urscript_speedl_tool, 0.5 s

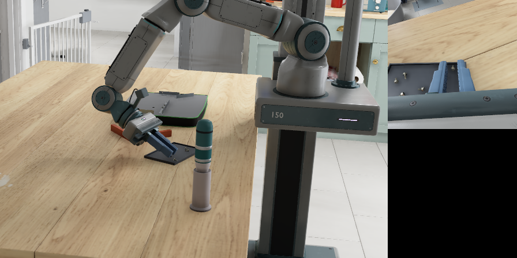R -38 552 1604, 79 48 -38, -44 0 -90, 16. Base. Camera 581, 1 29 96, 100 -4 0

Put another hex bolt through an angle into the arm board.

speedl(in_tool([-0.005, 0.001, 0.014, 0.10, 0.00, -0.09]), a=5)
rq_move(204)
set_base([0.000, 0.000, 0.000])
